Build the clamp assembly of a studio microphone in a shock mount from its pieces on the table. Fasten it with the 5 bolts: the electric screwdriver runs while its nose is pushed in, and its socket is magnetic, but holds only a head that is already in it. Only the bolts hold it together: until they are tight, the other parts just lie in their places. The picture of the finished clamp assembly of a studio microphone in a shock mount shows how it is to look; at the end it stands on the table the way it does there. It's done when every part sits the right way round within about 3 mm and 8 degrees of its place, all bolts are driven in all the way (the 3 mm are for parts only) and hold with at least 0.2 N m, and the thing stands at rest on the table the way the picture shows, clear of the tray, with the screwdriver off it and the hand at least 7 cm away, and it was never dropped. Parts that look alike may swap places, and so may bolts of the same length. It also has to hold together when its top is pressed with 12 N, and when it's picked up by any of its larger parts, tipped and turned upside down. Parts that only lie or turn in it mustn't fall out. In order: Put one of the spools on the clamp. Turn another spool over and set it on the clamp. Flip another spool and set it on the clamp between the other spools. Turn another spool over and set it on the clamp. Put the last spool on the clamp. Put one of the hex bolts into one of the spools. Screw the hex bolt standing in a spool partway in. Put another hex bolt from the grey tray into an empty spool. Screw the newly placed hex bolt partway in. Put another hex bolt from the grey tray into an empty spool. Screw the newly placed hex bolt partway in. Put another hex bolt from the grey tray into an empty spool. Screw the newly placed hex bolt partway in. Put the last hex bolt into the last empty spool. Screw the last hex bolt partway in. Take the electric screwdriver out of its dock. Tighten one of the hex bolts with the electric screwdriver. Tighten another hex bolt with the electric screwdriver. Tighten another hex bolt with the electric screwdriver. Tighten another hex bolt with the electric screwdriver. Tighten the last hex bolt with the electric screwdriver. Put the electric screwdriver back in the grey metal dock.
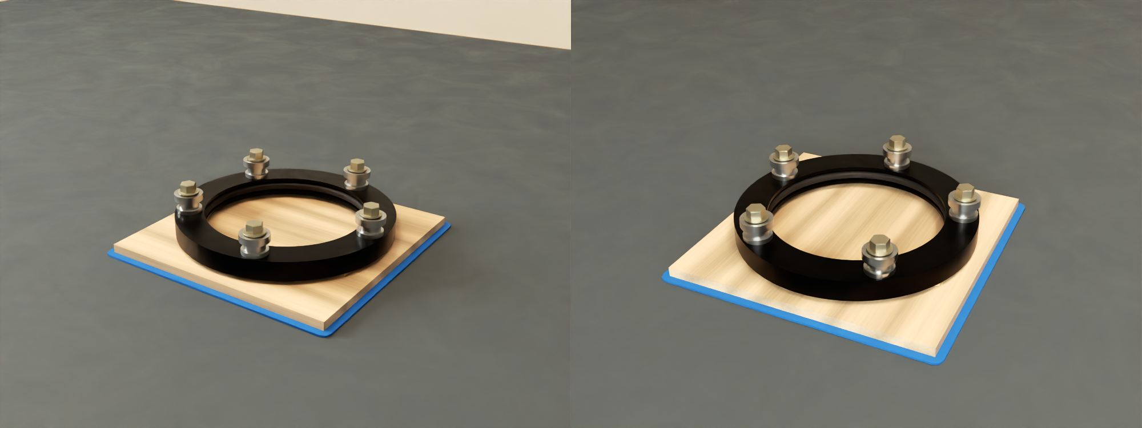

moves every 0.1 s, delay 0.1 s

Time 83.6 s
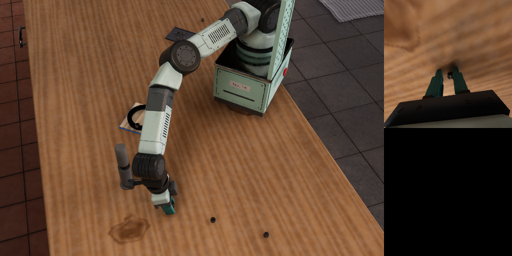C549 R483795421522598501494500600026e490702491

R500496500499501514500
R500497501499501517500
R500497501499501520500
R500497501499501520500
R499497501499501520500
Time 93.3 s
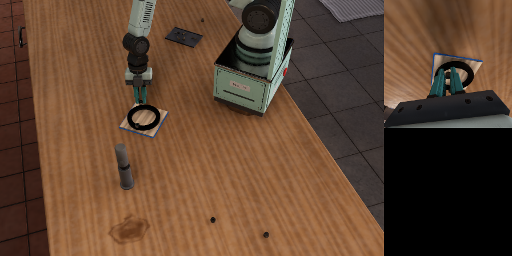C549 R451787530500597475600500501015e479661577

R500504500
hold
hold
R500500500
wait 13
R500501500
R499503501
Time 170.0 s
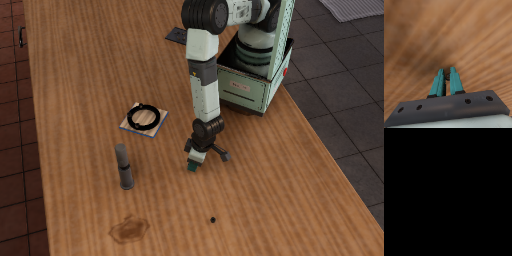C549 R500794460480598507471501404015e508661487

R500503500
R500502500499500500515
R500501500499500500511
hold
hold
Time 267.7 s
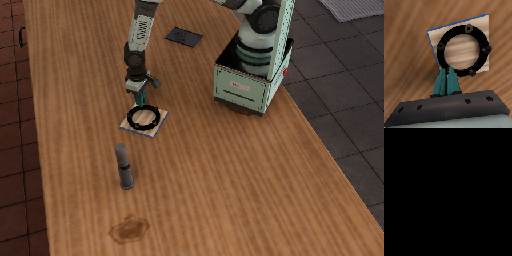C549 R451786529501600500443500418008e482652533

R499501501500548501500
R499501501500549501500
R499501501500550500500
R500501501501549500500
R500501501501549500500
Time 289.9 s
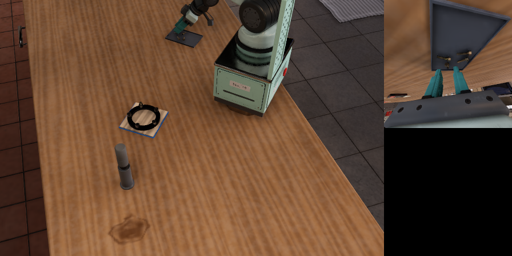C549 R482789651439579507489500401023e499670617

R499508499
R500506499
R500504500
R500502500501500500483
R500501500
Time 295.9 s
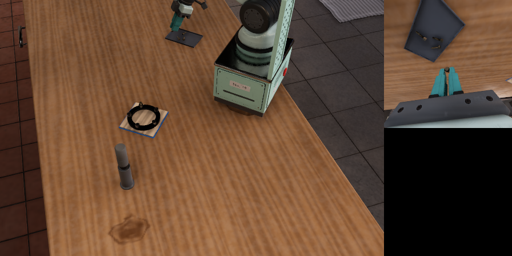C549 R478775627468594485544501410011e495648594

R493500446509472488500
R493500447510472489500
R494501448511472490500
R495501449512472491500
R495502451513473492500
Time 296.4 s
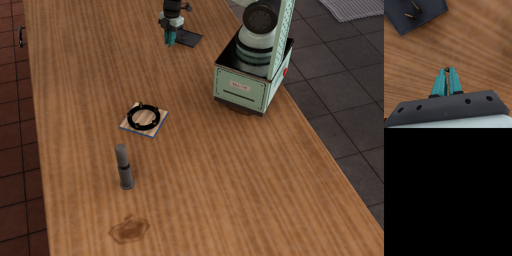C549 R475775600494600494582501443011e488643566

R495502450514473493500
R496501450514473495500
R496501450514473497500
R496501450514473498500
R495501450515473499500
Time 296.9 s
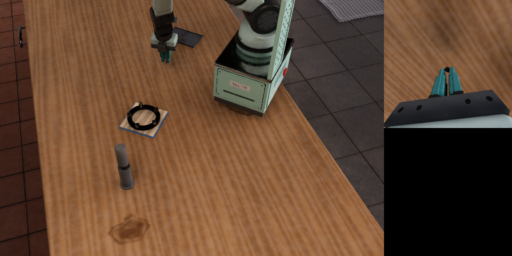C549 R473776574501598518599501489011e489644530

R494501450515472501500
R493501451515472503500
R494501451515472505500
R495502449515471506500
R495502450514472507500
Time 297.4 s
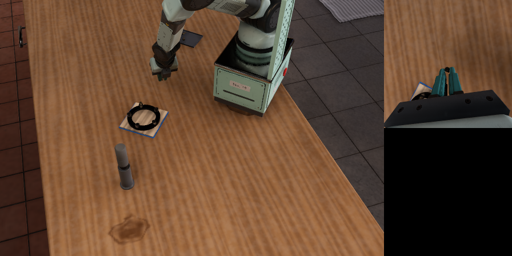C549 R470776549482589541592501539011e509653492

R494502452512473508500
R495503456510475508500e546521464
R496506462508478508500
R497512472507482507500
R497515482505487505500
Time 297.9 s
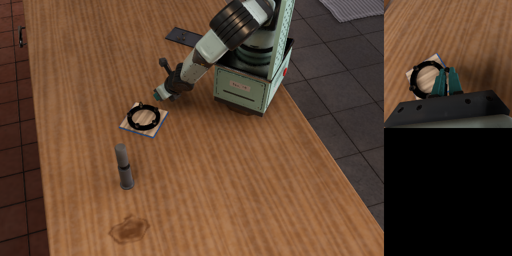C549 R467778527451576542566501575011e529665473

R498515490502492503500
R499510497
R500506500
hold
R500500500
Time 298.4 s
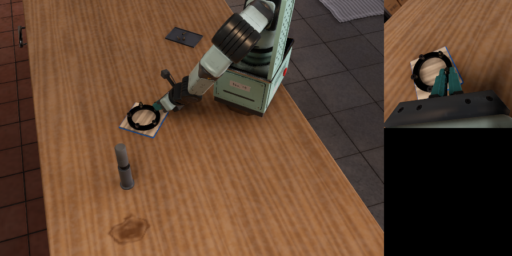C549 R467784523445573539559501581011e528669472

hold
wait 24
R500500500500500499500
R501501500500500497500
hold
R500502500
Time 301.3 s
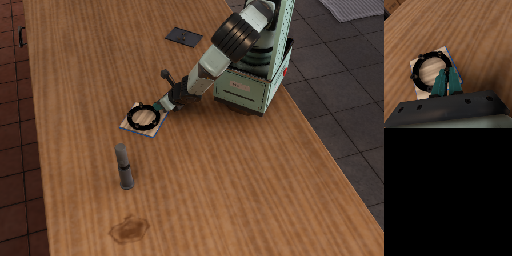C549 R467784523446575539559500581011e527668473

R500502500
R500502500
hold
R500501500
R500502500
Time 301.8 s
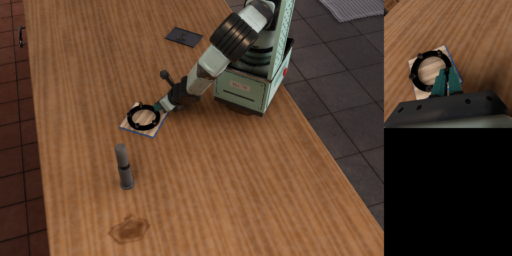C549 R467784523447575539559499581011e527669473

hold
R500502500
R500503500
R500504500
R500504499
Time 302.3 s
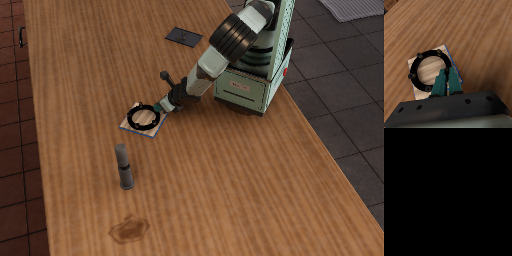C549 R467786523447575539559500581011e526670473

R500504500
R500505500500500499515
R500503500500500499507
hold
R500500500
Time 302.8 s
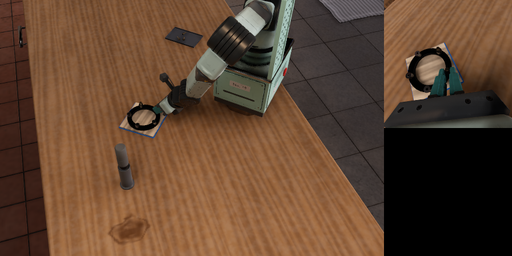C549 R467788523447575539559499581026e525671472

hold
hold
hold
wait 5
Re420467562
hold
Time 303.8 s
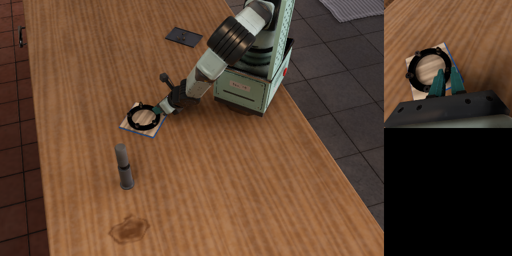C549 R467789523448576539559500581018e520669475

R500500499501499500500
hold
hold
hold
hold
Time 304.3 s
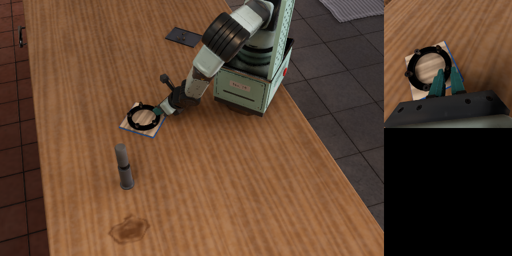C549 R467789522447576539558499581018e521670475

hold
hold
hold
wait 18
R500500500497501497500
R500499500494503492500
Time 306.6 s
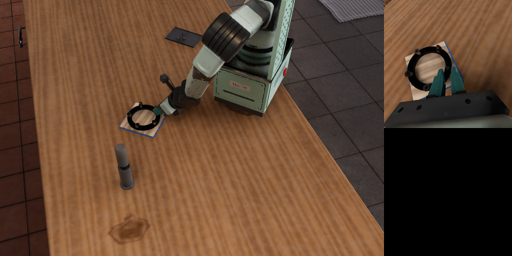C549 R467789522448577538558499581018e520669476

R499498501490505487506
R499498501487507485500
R499497501485508483500
R499498500484507483500
R498498501484508484500
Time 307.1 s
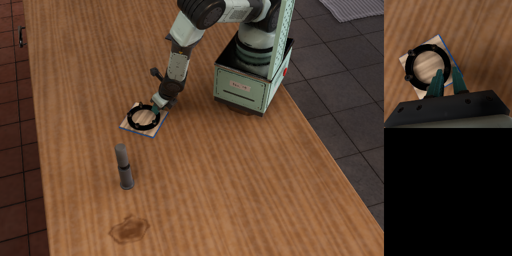C549 R467788523475594523567500574024e501654498

R498498501483510484500
R498498501484512486500
R498498502485514488500
R499499501489512492500
R499499500495507496500
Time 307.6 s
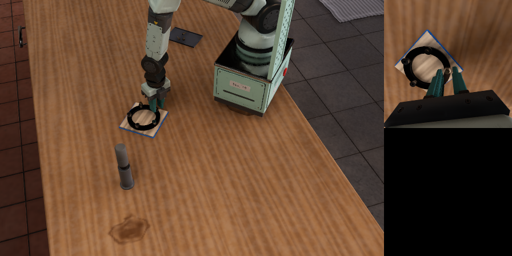C549 R466787523499600500581501558024e488649522

hold
hold
hold
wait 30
R500500500499500499500
R499498502498500497500
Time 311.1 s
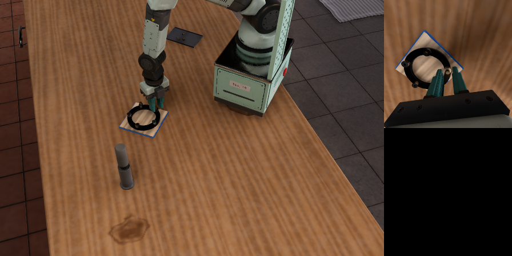C549 R466787523501600498582501557024e488649522

R498497503498500496496
R498498502498500497500
hold
R500500500500500500496
hold
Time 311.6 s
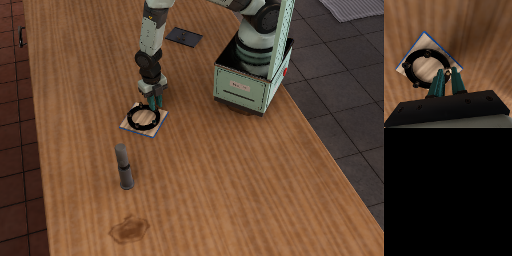C549 R465786524504600496582499557016e488650523

R500500500500500500496
hold
R500500500500500500497
hold
R500500500500500500497
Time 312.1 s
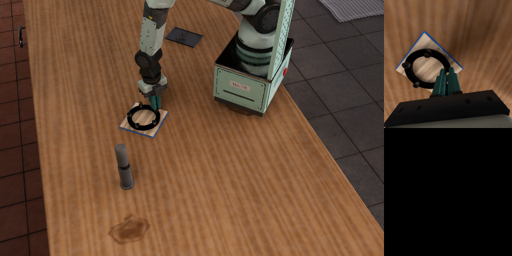C549 R465786524504600496582499557008e488649523

hold
hold
hold
R501500499502500503500
R501500499504500505500
hold
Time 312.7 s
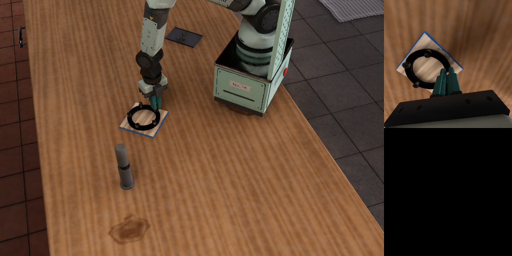C549 R466786524500600499582500557007e489649522

hold
hold
hold
Re507504480
hold
hold
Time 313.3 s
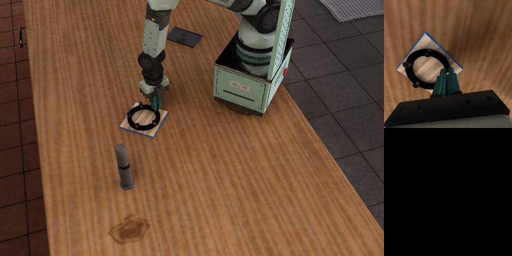C549 R466786524500600499582500557007e491650516

hold
hold
hold
R500501500
R500502500500507500500
R500503500500516500500
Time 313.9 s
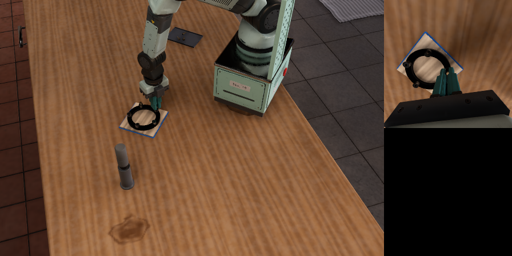C549 R466786524500600499584500554007e491650516

R500502500500528500500
R501502500500537500500
R501502499500543501500
R501501499500546500500
R500501499500548500500
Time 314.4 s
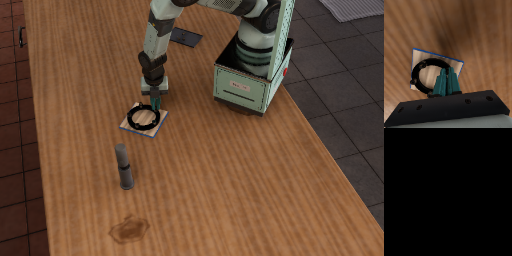C549 R466786524499600500600501491007e494652509

R500502499500548500500
R500502500500548501500
R499502500500549501500
R499501500500549500500
R499501500500546500500
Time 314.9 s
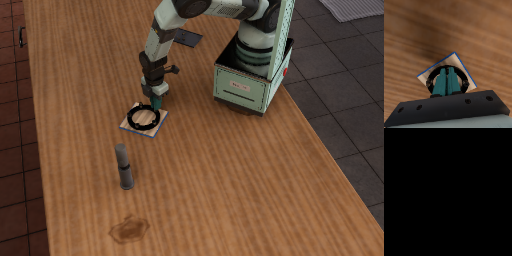C549 R466786524499600501552501414007e498656500

R499501500500542501500
R499501500500535501500
R499501500501526501500
R499501500500514501500
hold
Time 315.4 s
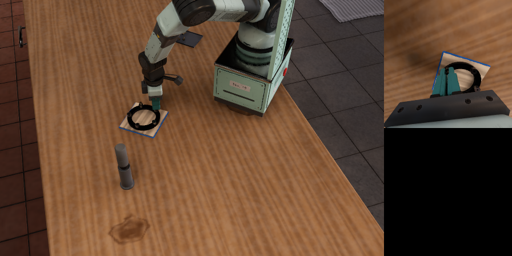C549 R466786524499600502509502400007e500658496

R499501500500501500500
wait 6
R499500500
hold
R499499500
hold
hold
hold
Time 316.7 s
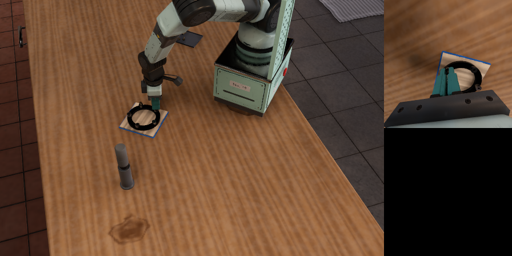C549 R466786524499600502508502400007e500658496

hold
hold
Re497496506
hold
hold
R500501501500500500517
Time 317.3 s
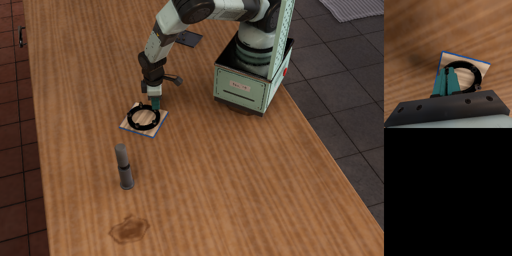C549 R466786524499600502508502400007e499657498

hold
hold
hold
hold
hold
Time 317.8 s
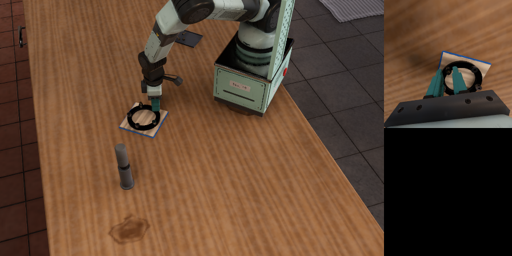C549 R466786524499600502508502400024e499657498

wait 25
R500500500500498500500
R500500499500486500500
R500500499499472500500
R500500499499461500500
R500500500499455500500
R500500500499453500500
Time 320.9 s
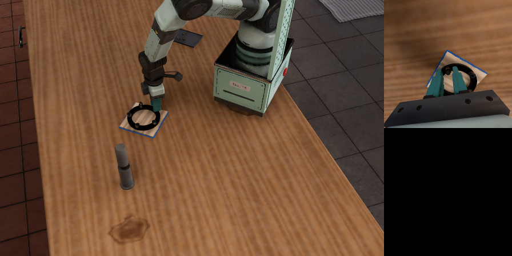C549 R465786524498600500549501413024e496654503

R500500500500453500500e491492520
R500499500500452500500
R500499500500451500500
R500500500500452500500
R500500499500452500500
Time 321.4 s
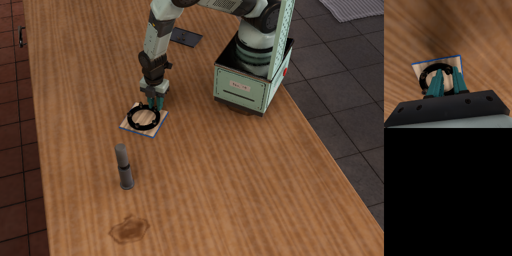C549 R466786524499600499598501480024e492651513

R500500500500451500500
R500500500500452500500
R500501501500452500500
R501500500499452500500
R500500500499456500500
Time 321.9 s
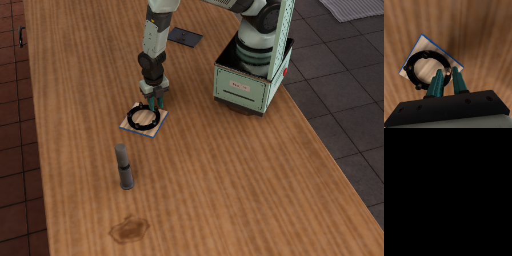C549 R466786524500600499579501562024e489649520

R500500500500461500500
R500500500500476500500
hold
hold
hold
